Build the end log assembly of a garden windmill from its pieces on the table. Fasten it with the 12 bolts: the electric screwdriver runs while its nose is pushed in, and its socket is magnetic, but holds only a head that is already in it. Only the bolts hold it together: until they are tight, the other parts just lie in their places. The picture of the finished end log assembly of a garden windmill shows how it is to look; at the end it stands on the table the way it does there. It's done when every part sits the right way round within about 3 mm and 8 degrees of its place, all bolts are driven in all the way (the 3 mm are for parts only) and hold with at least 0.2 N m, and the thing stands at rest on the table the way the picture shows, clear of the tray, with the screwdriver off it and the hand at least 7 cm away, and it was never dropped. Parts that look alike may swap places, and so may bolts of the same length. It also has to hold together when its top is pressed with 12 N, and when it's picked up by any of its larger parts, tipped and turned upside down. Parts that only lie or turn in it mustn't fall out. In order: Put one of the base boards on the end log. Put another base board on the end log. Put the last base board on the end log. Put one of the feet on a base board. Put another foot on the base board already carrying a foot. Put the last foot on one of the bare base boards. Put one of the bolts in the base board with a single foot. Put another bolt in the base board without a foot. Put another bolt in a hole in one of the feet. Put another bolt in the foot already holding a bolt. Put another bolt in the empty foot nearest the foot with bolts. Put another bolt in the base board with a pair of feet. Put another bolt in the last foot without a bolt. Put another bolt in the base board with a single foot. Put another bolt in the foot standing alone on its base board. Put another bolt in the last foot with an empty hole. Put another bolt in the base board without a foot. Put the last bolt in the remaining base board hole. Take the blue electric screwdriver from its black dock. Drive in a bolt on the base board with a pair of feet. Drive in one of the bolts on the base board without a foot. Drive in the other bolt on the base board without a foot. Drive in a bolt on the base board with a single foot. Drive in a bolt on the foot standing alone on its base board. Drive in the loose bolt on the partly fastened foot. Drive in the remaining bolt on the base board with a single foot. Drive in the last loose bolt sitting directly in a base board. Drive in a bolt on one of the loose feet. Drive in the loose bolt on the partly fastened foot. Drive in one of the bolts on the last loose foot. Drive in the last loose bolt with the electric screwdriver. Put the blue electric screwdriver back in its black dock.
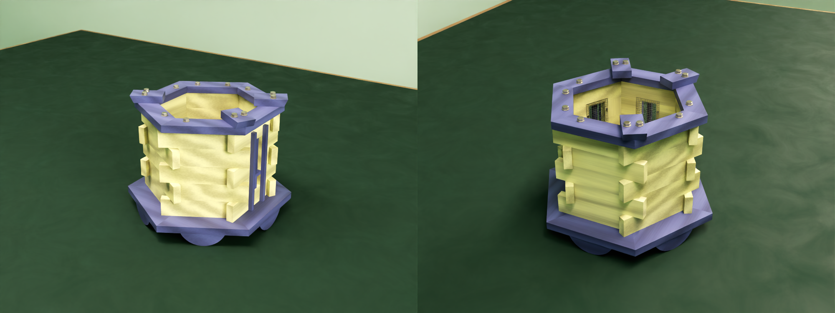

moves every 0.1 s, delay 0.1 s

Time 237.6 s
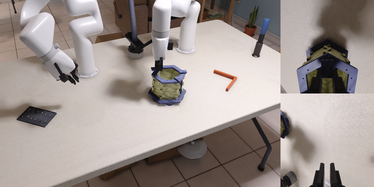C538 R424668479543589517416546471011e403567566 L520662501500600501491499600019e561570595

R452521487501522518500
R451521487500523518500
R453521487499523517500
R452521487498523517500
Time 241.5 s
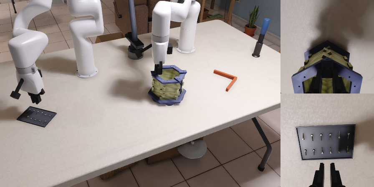C538 R383686468500600500407500536011e414564548 L519667501499600501491499600019e560571594

L500502500
L500503500
L500503500
L500500500
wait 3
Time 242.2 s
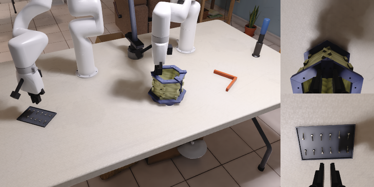C538 R383686468500600500407500536011e414564548 L519668501499600501491499600019e560571593

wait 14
L501500500
L501501500500501500500
hold
L501502500
hold
hold
hold
hold
hold
hold
hold
hold
Le504500498
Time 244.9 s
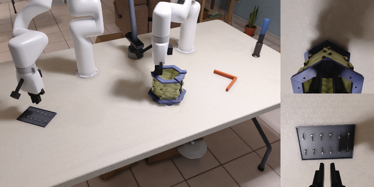C538 R383686468500600500407500536011e414564548 L520668501499600501492499600019e560571593

hold
hold
hold
hold
hold
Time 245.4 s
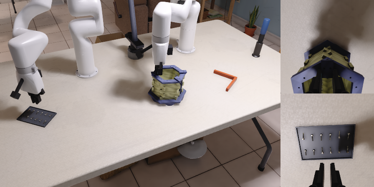C538 R383686468500600500407500536011e414564548 L520668501499600501492499600019e561571593

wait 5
L500502501500500499514
L500502501500500499507
hold
hold
hold
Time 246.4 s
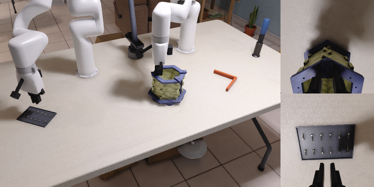C538 R383686468500600500407500536011e414564548 L520668501500600501492499600026e561571593

hold
hold
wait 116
R504503497500501500500 L500494500
R512507492500503500500 L500483500
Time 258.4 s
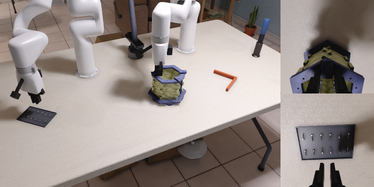C538 R383686468500600500407500536011e414564548 L520668501500600501492499600026e561571593

R519511488500505500500 L504474502500498501505
R518511488500505500500 L512473507500495500500
R514509492500504500500 L523475514501491500504
L531474520500488500500
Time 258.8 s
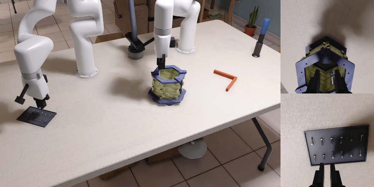C538 R390690464500600500409500542011e417565542 L523659503500600500487500599028e563569597

L538474523500485500500
L541475527501484500500
L539475526501484500504
L541475526501484500500
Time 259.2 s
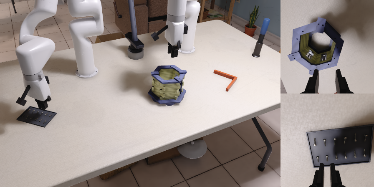C538 R390691463500600500410500543011e418565541 L538648513500600500467500594030e568565612

L539476525500484500506
L540479526501484500500
L542480527501484500508
L543484527501484500500
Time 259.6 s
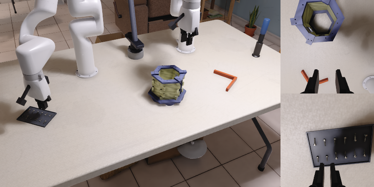C538 R390691463500600500410500543011e418565541 L555638524499600500446500584030e572564628

L542490527501485499508
L543494527501485499500
L546497528500484500500
L546499529500484500500
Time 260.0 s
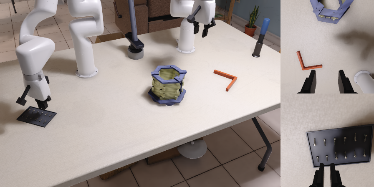C538 R390691463500600500410500543011e418565541 L573634535500600500429500570041e573566641

L545500530501485500504
L545500530501485499500
L546499530500484499500
L544498529500484500500e495508518
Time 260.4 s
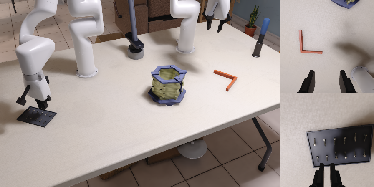C538 R390691463500600500410500543011e418565541 L591634548500600500415500552045e572570652

L546498530501484500504
L546499529501485500500
L546500528501485499500
L547500528500484499500
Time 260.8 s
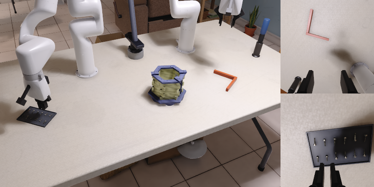C538 R390691463500600500410500543011e418565541 L610634560499600500405499532049e569573658

L545501527500484499505
L544501527500484500500
L545502527501484500500
L546502529501484499500
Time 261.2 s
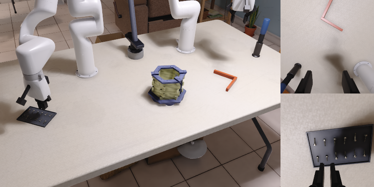C538 R390691463500600500410500543011e418565541 L629634572499600500400499510054e565573658

L546501529501485499500
L544501528500485499500
L545501529500484499505
L545501530500484499500
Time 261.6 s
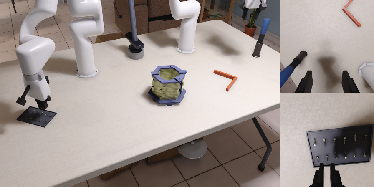C538 R390691463500600500410500543011e418565541 L647635584499600500401500487054e565570653

L545502531500485500500
L546503531500485500500
L546503530500485500500
L543503527500485499497
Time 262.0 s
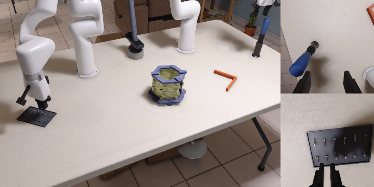C538 R390691463500600500410500543011e418565541 L666636597499600500406499465059e570567645

L536503523500487499500
L527503517500490499500
L517501510500494499500
L508500505
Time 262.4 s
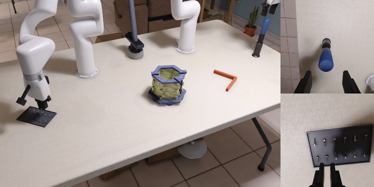C538 R390691463500600500410500543011e418565541 L680637605499600500413499450056e577565634

hold
hold
hold
hold
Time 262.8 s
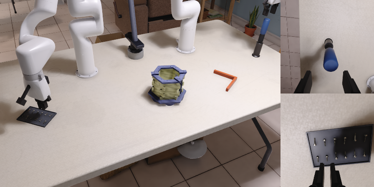C538 R390691463500600500410500543011e418565541 L681637606500600500414500449056e578565632

hold
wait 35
R499503498
R498510495500499500500
R498516494500498500500
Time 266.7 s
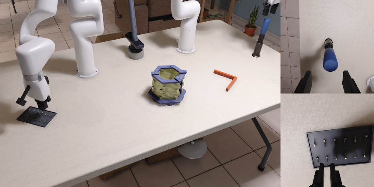C538 R390691463500600500410500543011e418565540 L681637606500600500414500449056e577565633

R498517494500498500500
R498515494
R499513496
R500510500
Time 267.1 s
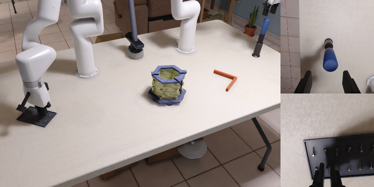C538 R389698460500600500409500541011e421567531 L681637606500600500414500449056e577565633

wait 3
R500500500
hold
R500501500
R500502500
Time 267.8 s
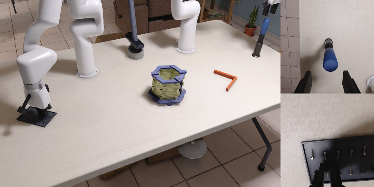C538 R389700460500600500409500541011e422568529 L681637606500600500414500449056e577565633

R500503500
R500503499
R500503499
R500503500
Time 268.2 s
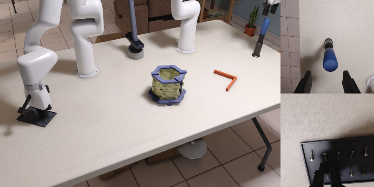C538 R389701460500600500409500541011e422568528 L681637606500600500414500449056e577565633

R500504501
R500504500
R500500500
hold
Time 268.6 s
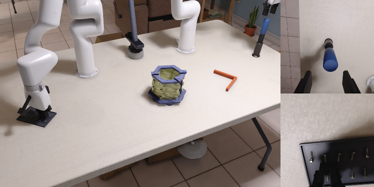C538 R389702460500600500409500541011e423569527 L681637606500600500414500449056e577565633

hold
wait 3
R500500500500500500495
R500500500500500500495
R500500500500500500495
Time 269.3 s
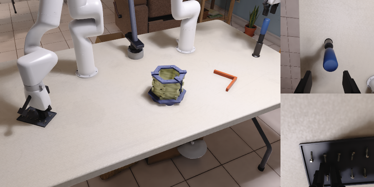C538 R389702460500600500409500541010e423569527 L681637606500600500414500449056e577565633

hold
hold
hold
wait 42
R500493500
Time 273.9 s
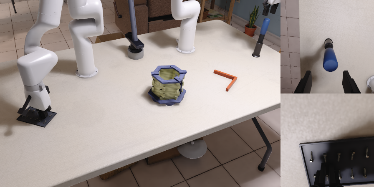C538 R389702460500600500409500541006e423569527 L681637606500600500414500449056e577565633

R500482500500499500500
R505471502500495497500
R515467506501489494500
R524464509502484490500
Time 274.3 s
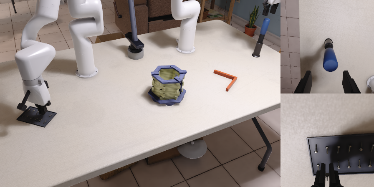C538 R391693461503600500407503536006e421566534 L681637606500600500414500449056e577565633

R531463512502479487500
R534461513502477486500
R536458514503476485500
R535456513503475485500
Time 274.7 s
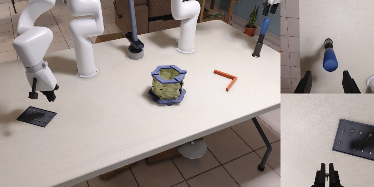C538 R403678466519598505402518508006e415564550 L681637606500600500414500449056e577565633

R535458513502475484500
R537461513500476483500
R537465514499477483500
R542474515498478482500
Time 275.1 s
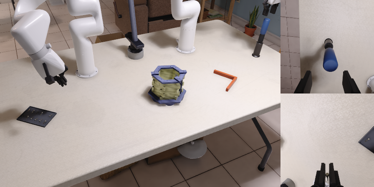C538 R418662472536592515411538476006e411565560 L681637606500600500414500449056e577565633

R548485516496478481500
R553495520495479481500
R553497521494480481500
R552498521493481480500e486504505
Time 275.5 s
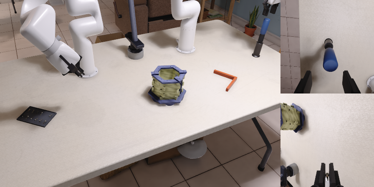C538 R437656479552582523434555449006e407566564 L681637606500600500414500449056e577565633

R552499520491482479500
R553499520490483479500
R551499521490484479500
R551500521489485479500
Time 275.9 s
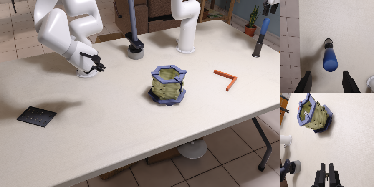C538 R458655487566569529467562428006e402568565 L681637606500600500414500449056e578565632

R551500521488485479500
R553500520488486478500
R550500519488488478500
R550501520487489478500
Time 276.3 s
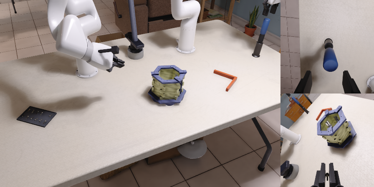C538 R479655496578552535502554416006e399568561 L681637606500600500414500449056e578565632

R550501518485490478500
R552503520485491478500
R552503519485492477500
R551504520486493478500
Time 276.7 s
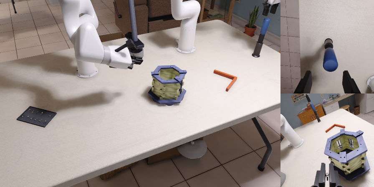C538 R500655504586534539528531409006e403566552 L681637606500600500414500449056e577565633

R547502516486494479500
R537504513489495483500
R525509509493497488500
R512514503496499494500
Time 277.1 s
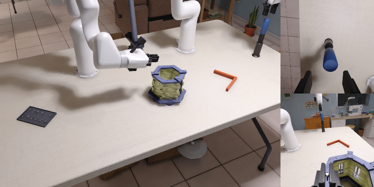C538 R517657511589518543542506410006e422564544 L681637606500600500414500449056e577565633

R505517502
R501514500
R500508500
hold
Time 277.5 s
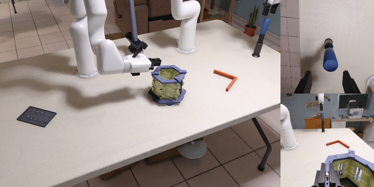C538 R519662511589516543543503410006e434566541 L681637606500600500414500449056e577565633

hold
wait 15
R500501500
R500503501
R500505501499500499500
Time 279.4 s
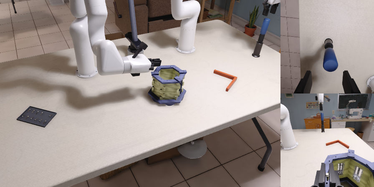C538 R519663511589517543543503410006e435566541 L681637606500600500414500449056e577565633

R501506501
R501506500
R500504500
R499504500
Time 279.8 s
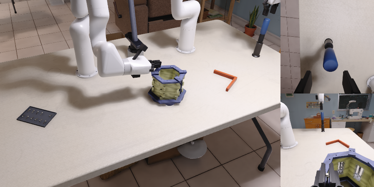C538 R520665512589516542543501410006e439567540 L681637606500600500414500449056e577565633

R500504501
R500504501
R500500500
hold
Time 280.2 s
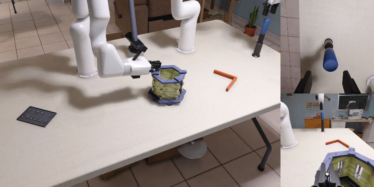C538 R520666512589516542543501410006e440567540 L681637606500600500414500449056e577565633

hold
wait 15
R500500501
R500501501
R500501502
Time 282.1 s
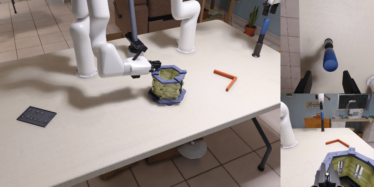C538 R520666512589516542543501410006e439567540 L681637606500600500414500449056e577565633

R500502501
hold
R500502501
hold
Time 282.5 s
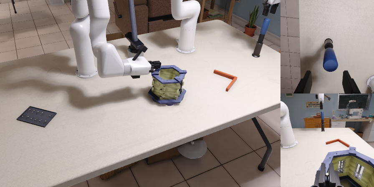C538 R520666512589516542543501410006e440567540 L681637606500600500414500449056e577565633

R500502501
hold
R500502501
hold
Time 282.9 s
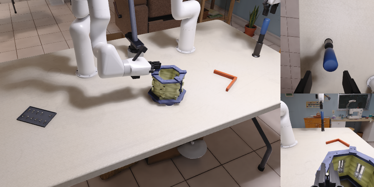C538 R520667512589516542543501410006e441567540 L681637606500600500414500449056e577565633

R500501500
R500501500
hold
hold
